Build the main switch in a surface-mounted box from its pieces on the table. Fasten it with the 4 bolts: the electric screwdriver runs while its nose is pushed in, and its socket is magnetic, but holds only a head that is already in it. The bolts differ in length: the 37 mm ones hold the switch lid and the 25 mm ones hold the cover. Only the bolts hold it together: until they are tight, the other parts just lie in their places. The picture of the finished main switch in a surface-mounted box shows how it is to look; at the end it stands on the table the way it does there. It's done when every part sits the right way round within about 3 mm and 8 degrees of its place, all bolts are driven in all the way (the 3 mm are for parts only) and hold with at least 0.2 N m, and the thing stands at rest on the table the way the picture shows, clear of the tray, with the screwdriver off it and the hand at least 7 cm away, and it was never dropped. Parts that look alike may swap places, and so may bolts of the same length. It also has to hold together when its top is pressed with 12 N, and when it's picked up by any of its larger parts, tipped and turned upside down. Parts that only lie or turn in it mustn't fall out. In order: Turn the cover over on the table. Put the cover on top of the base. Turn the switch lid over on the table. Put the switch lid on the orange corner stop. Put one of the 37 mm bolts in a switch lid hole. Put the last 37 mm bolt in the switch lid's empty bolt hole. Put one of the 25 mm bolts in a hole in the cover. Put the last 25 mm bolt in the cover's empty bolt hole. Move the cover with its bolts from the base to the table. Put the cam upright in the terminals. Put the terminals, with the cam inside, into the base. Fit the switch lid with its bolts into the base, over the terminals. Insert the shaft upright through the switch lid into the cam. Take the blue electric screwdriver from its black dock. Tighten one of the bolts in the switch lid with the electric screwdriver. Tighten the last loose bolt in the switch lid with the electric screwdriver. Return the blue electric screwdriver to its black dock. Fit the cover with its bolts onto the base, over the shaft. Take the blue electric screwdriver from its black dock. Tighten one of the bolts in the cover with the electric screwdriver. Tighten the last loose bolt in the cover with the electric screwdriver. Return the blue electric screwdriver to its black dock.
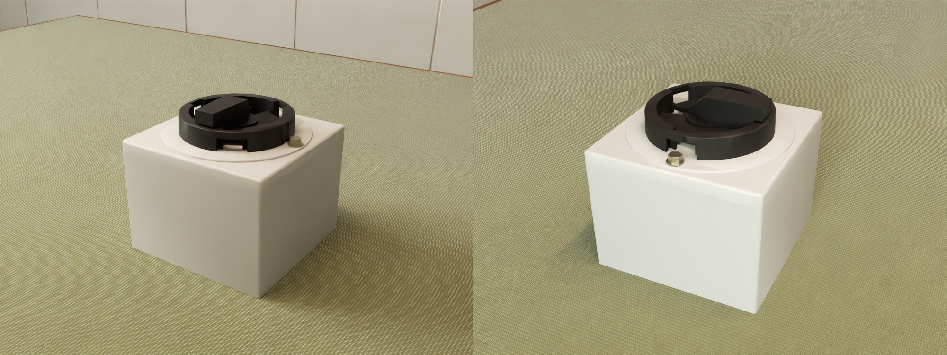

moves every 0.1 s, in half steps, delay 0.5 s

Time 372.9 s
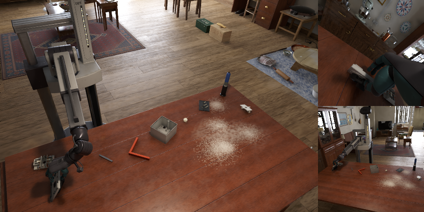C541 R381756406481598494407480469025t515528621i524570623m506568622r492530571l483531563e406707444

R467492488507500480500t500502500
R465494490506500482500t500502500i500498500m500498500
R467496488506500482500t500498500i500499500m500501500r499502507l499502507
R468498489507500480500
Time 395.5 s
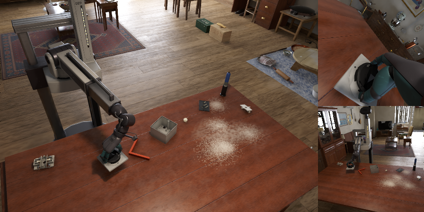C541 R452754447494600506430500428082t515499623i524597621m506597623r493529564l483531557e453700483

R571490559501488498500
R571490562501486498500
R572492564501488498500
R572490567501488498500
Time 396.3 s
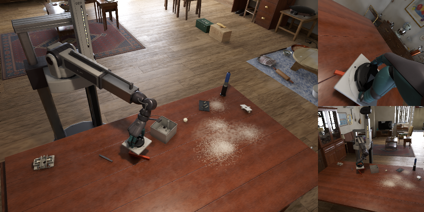C541 R481751471493600505443500418082t515499623i524597621m506597623r493529564l483531557e477697507

R566490572503488500500
R563490570501488498500
R560488568501488498500
R549490555501490498500t501536495
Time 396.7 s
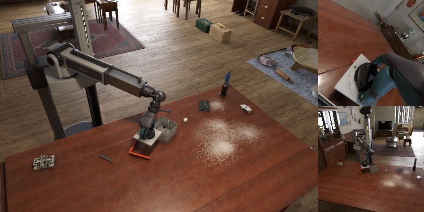C541 R496749486493600504451500413082t515499623i524597621m506597623r493529564l483531557e488696521

R533494539501492498500
R516498519
hold
Rm500479499
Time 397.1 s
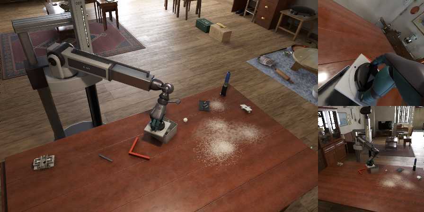C541 R510748501492600503459500409082t515499623i524597621m506597623r493529564l483531557e499694534

Rm500478499
hold
hold
hold
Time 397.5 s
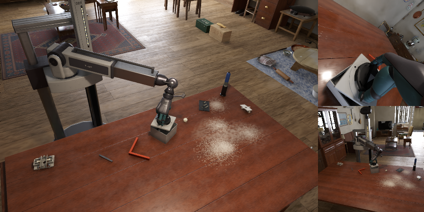C541 R517747509492600503463500407082t515500623i524598621m506597623r493529564l483531557e502694539

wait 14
R501506498500500503500
R504516498504500505500
R506522499504502505500
R506522499504502505500
R504516498
R501510498m501478499
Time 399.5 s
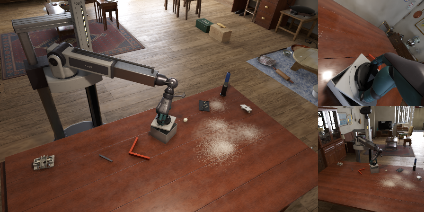C541 R516747509492600503463500407082t515501623i524598621m506597623r493529564l483531557e503694539

R498506499
R498506499
R500504497
R500502497
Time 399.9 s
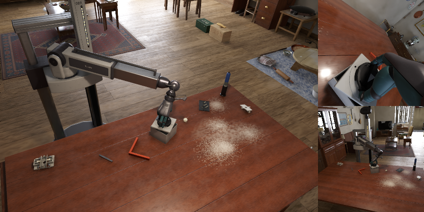C541 R518752509488599506462501407082t515501623i524598621m506597623r493529564l483531557e506698538

hold
R498500499
Ri498486503
Rt500535496
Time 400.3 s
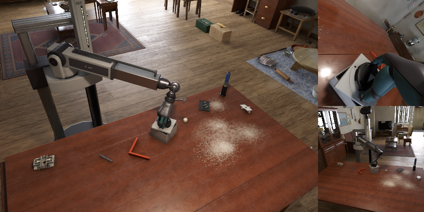C541 R518753509488599506462501407082t515501623i524598621m507598623r493529564l483531557e506699538

hold
Rt500529497i498488502m500481499
Rt500513500i499495501m500492500r500500499
Rt501500500i500501500m500501500r500499500
Rr499500500
Rt501500500i500501500m500501500r500500499
Ri500501500m500501500r500501500
Rt500499500i500502499m500502500
Rt499494499i500504498m500506500r500500503l500500502
R500500497t499489499r499501507l499500505
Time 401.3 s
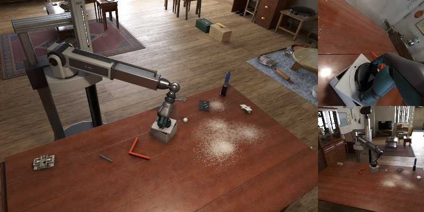C541 R518754509488599506462501407086t515498623i524599620m507599623r493528564l483531557e506700538

Rt499492499i500502499r499501505l499501510
Rt500497500m500501500r499502509
Rl500501507
Rl500501505
Rr500501503l500501502
Rl500501502
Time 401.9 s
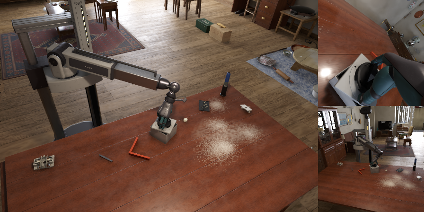C541 R518754509488599506462501407093t515489622i524604619m507605623r492529570l482531562e506700538

hold
hold
hold
hold
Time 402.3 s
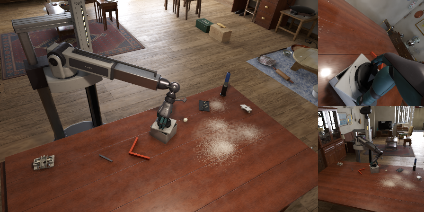C541 R518754509488599506462501407093t515490622i524604619m507605623r492532578l482532570e506700538

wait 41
R498496499
R498488499
R500474497
R500458497
R498446499
R498438499
R498442499
R500456497
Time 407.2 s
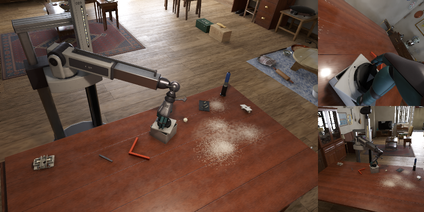C541 R518751509488599506462501407093t515490622i524604619m507605623r492532578l482532570e506697538

R500474497
R500488497
hold
R500500497
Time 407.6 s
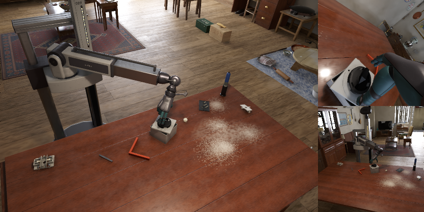C541 R518738509488599506462501407093t515490622i524604619m507605623r492532578l482532570e506687538

hold
hold
hold
B500503500
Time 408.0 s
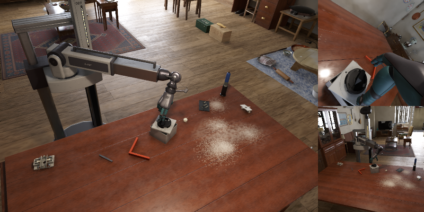C541 R518736509488599506462501407093t515490622i524604619m507605623r492532578l482532570e506684538

B500507500
B500512500
B500517500
B500522500
B500527500
B500532500
B500536500
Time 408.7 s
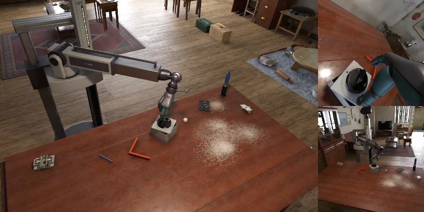C541 R521736511488599506462501407093t515490622i524604619m507605623r492532578l482532570e508684540

B500541500
B500544500
B500548500
B501552500
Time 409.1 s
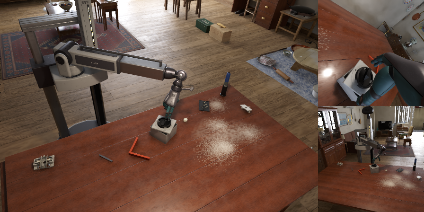C541 R531736517488599506462501407093t515490622i524604619m507605623r492532578l482532570e518684545

B501554500
B500558500
B500559500
B500561500
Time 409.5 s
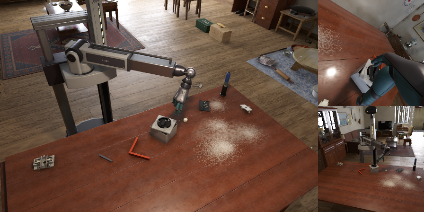C541 R548736526488599506462501407093t515490622i524604619m507605623r492532578l482532570e534684554

B500563500
B500565500
B500566500
B500566500
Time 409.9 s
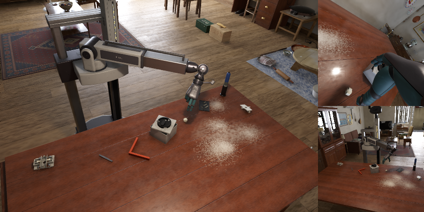C541 R569736538488599506462501407093t515490622i524604619m507605623r492532578l482532570e555684565

B501566500
B501566500
B500566500
B500563500
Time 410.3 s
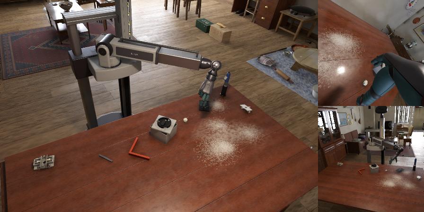C541 R590736549488599506462501407093t515490622i524604619m507605623r492532578l482532570e578684579

B500563500
B500560500
B500559500
B500556501
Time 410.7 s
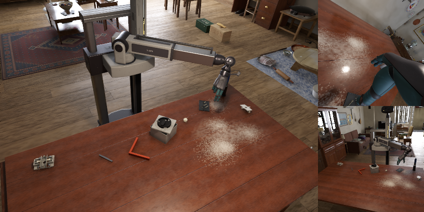C541 R618736564488599506462501407093t515490622i524604619m507605623r492532578l482532570e602684592

B500554500
B500549500
B500547500
B500543500
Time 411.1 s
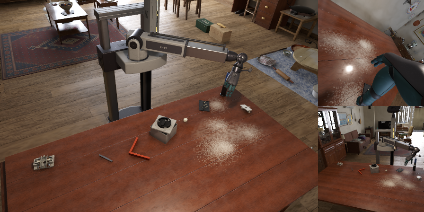C541 R639736576488599506462501407093t515490622i524604619m507605623r492532578l482532570e625684604

B501539500
B501534500
B500530500
B500525500
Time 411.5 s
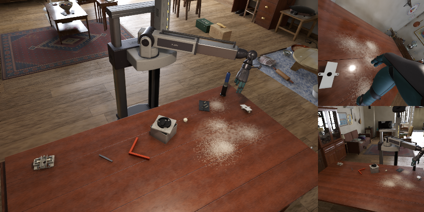C541 R658736587488599506462501407093t515490622i524604619m507605623r492532578l482532570e643684615

B500521500
B500516500
B500511500
hold
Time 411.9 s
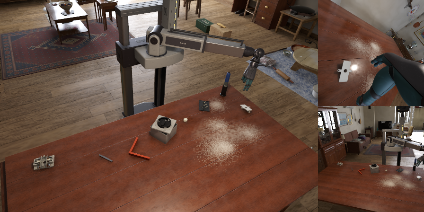C541 R669736593488599506462501407093t515490622i524604619m507605623r492532578l482532570e656684622

hold
hold
hold
hold
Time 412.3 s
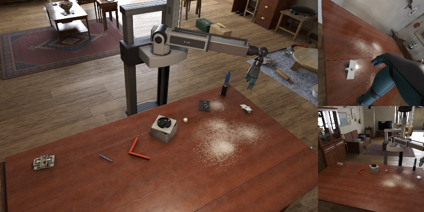C541 R675736596488599506462501407093t515490622i524604619m507605623r492532578l482532570e663684625

hold
hold
hold
hold
